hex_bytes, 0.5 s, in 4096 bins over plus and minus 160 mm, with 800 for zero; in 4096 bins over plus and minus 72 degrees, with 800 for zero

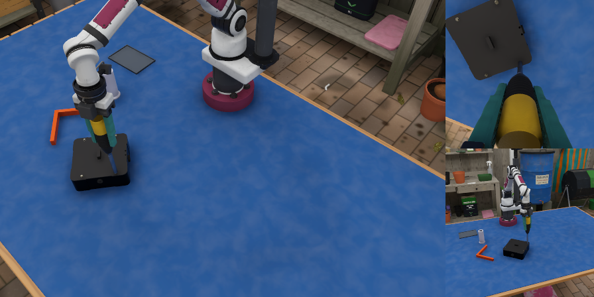R -292 772 679, -1 100 -8, 96 -1 -29, 36. Camera 961, 0 77 64, 100 0 0

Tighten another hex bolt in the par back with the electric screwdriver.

7E681B7F9800800800FFF
